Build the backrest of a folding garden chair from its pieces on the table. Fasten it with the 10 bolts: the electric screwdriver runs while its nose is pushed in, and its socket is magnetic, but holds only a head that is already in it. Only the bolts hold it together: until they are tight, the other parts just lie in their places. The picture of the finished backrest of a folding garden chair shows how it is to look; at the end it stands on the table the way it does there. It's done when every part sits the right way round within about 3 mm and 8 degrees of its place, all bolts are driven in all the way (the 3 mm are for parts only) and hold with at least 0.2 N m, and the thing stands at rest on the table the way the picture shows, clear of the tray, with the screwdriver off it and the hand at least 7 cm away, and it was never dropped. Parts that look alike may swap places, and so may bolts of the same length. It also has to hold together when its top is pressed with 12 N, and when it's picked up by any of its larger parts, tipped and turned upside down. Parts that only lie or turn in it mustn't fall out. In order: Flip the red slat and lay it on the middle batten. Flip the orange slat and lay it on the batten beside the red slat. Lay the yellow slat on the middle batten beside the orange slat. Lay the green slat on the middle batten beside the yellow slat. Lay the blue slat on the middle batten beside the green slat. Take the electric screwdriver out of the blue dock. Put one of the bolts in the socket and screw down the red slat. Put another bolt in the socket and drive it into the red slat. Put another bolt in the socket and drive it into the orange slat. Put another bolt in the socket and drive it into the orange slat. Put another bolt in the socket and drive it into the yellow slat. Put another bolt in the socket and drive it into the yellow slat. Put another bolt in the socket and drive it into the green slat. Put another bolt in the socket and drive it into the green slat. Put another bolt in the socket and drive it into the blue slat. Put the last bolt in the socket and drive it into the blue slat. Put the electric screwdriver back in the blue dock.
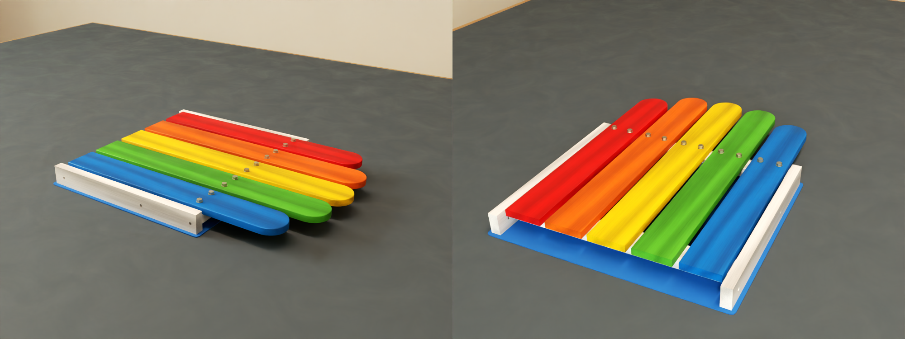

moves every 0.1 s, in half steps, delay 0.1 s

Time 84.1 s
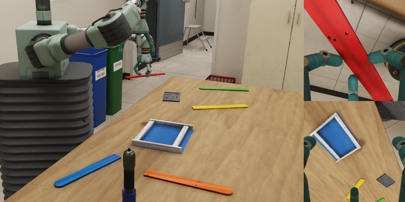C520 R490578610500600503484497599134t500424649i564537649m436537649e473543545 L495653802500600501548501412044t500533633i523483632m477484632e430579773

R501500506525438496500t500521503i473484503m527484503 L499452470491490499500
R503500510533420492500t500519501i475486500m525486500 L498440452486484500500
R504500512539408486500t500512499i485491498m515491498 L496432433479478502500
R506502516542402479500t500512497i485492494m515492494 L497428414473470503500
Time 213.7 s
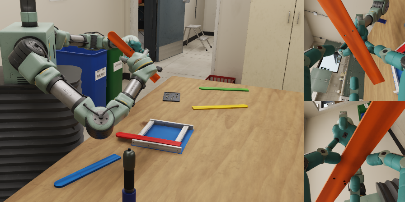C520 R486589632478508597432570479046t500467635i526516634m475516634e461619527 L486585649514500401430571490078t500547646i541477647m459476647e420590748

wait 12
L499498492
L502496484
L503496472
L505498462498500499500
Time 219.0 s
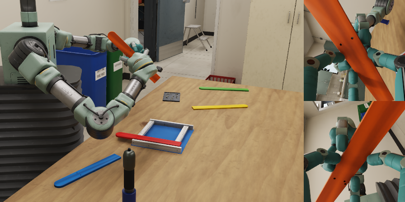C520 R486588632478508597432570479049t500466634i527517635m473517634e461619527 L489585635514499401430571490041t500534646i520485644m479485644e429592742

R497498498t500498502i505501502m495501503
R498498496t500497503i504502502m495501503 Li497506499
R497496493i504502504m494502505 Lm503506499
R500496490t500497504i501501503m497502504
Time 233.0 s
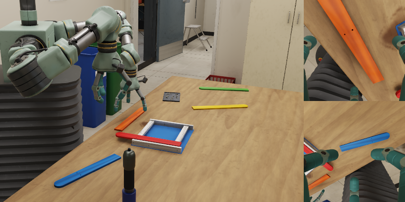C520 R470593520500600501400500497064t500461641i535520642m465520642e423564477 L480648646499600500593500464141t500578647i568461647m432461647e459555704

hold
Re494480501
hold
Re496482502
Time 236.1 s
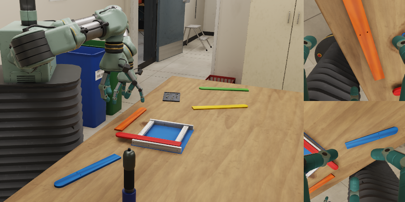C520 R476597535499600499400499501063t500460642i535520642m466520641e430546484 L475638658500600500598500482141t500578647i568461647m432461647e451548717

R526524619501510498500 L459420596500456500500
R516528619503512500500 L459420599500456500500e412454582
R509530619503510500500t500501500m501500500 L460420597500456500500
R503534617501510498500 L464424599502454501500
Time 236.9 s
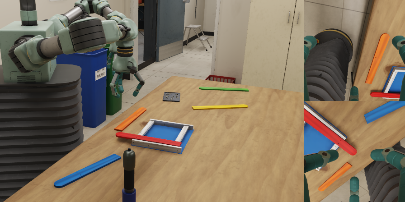C520 R480608574499600499401499513061t500461641i534520641m467519641e457541506 L463613691500600500594500534141t500578647i568461647m432461647e421537742

R486548610501510498500 L457446605502452501500e402520551
R488552610501510498500 L453448601502452501500
R489554608502510501500i499500500 L450450602502452501500e411544542
R496556605502510501500 L445452601502450501500
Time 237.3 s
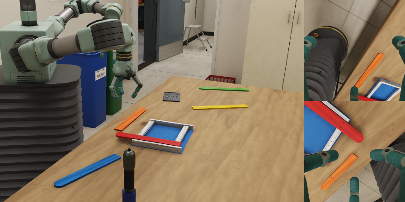C520 R478619597500600499402500520061t500462640i533519640m467519640e473546529 L454602712501600500577500563141t500578647i568461647m432461647e397542754

R497558604502510501500 L439454599502450501500e418552532
R501564602501510498500 L440458588502452501500
R501566599501510498500 L443464573502458501500
R504568598501510498500 L453472552502468501500e459538510
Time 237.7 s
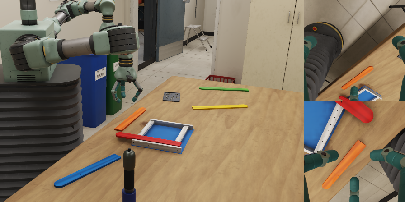C520 R478630616499600499404499526060t500462640i533519640m467519640e480554548 L444595729501600499555500583141t500578647i568461647m432461647e382551759

R505568597503510500500 L463480538503476502500
R506566598501510498500 L478486521503486502500
R508566596501508498500
R508560589501508498500
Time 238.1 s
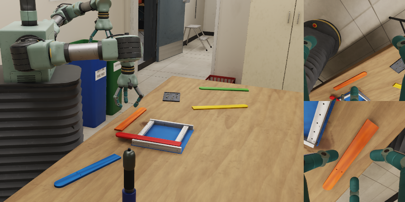C520 R479641632499600499405499532060t500462640i533519640m467519640e483562562 L439593734500600500546500589141t500578647i568461647m432461647e378555760

R504554577
R503540558501506498500
R500528542
R499514522
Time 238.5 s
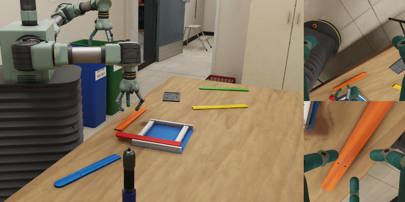C520 R480652646499600499407500536060t500462640i533519640m467519640e482571579 L439593734500600500546500589141t500578647i568461647m432461647e378555760

R499504509
hold
hold
hold
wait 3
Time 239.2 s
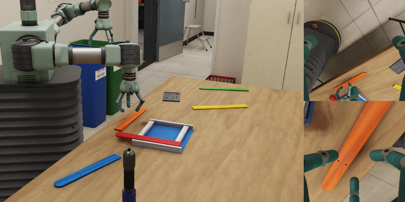C520 R480652647500600499407500536060t500462640i533519640m467519640e481572580 L439593734500600500546500589141t500578647i568461647m432461647e378555760

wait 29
R500500497
R498506496500502500500
R499516494
R499530494
R502538494503502500500
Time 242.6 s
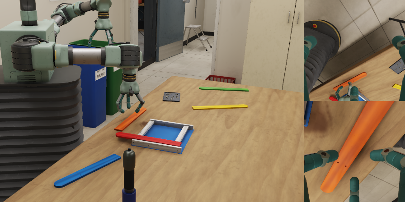C520 R480655647499600499407500536060t500462640i533519640m467519640e481574580 L439593734500600500546500589141t500578647i568461647m432461647e378555760

R502538494
R502532494
R498524496500500500500
R497516498
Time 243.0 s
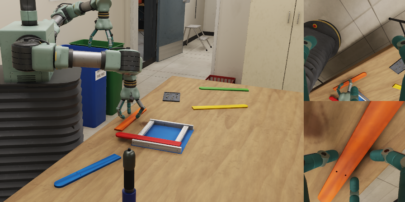C520 R481662646499600500407499537060t500462640i533519640m467519640e481579580 L439593734500600500546500589141t500578647i568461647m432461647e378555760

hold
R498502499t500501499m501500500
R500502497t500503500i496498499m504497499
R500506497t500504500i496497499m505497499
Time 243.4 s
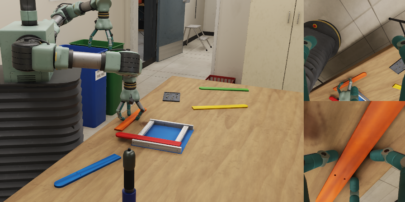C520 R480663646499600500407499537059t500463639i532519640m468519640e481580580 L439593734500600500546500589141t500578647i568461647m432461647e378555760

R500508497t500504499i495497498m505497498
R497508498t500502499i498499499
R496508499t500502499i498499499
L498498499
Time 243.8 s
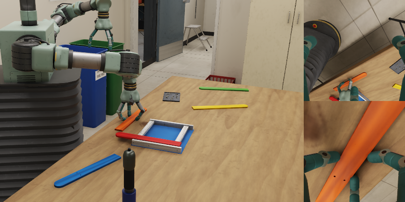C520 R481664646500600500407500537051t500465638i528517638m472517638e481580580 L439593734500600500546500589141t500578647i568461647m432461647e378555760

Rt500503499i498499498m502498498
R496506499
Rt500503499
Rt500503498i499499498m502499498
hold
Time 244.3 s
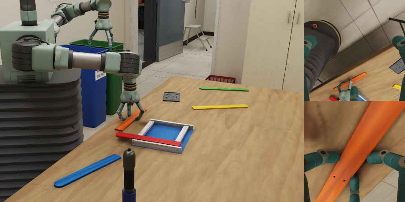C520 R481664646500600500407500537049t500465637i527516637m473516636e481581580 L439593734500600500546500589141t500578647i568461647m432461647e378555760

Rt500504498
Ri499498498m501498498
R495498497
R495488497t500504498i498498498m501498498
R497476498t500506496i497498496m503497496
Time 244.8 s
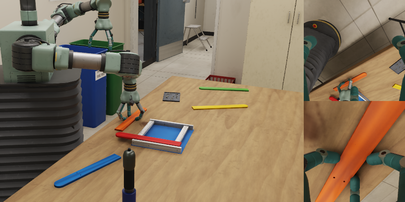C520 R480665646500600500407500537047t500466635i526516634m475516634e481581580 L439593734500600500546500589141t500578647i568461647m432461647e378555760

R498456499
R498444499m502497497
R498446499i499497499
R498458499i500496499m501497499
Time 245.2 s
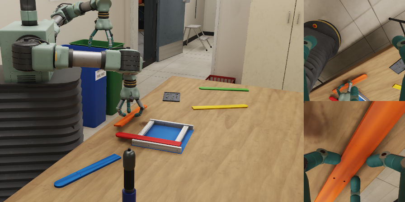C520 R480658646499600500407500537045t500467633i524517632m476516632e481575579 L439593734500600500546500589141t500578647i568461647m432461647e378555760

R498474499
hold
hold
hold
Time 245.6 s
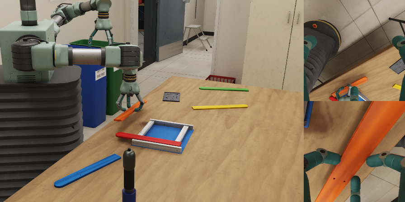C520 R480654647499600500407499537045t500467633i524516632m476516632e481573579 L439593734500600500546500589141t500578647i568461647m432461647e378555760

Ri499497499
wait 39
R501494496500498500500
R501486491500496500500
R507480480500486500500
R511474464499470502500
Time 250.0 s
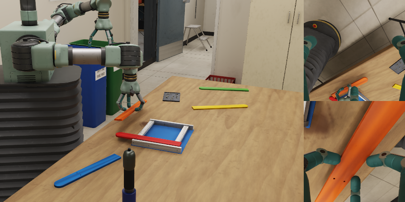C520 R481652645499600500406499534045t500467633i524516632m476516632e482572578 L439593734500600500546500589141t500578647i568461647m432461647e378555760

R522474442496452502500
R532472420496434502500
R538478402497418505500
R544482386495410507500
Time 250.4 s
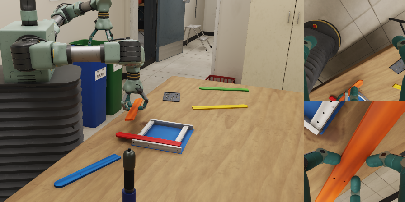C520 R486648633498600497400498498045t500467633i524516632m476516632e483566568 L439593734500600500546500589141t500578647i568461647m432461647e378555760

R546490380495404507500
R549498380497404508500
R547508382496402509500
R547516382497404510500
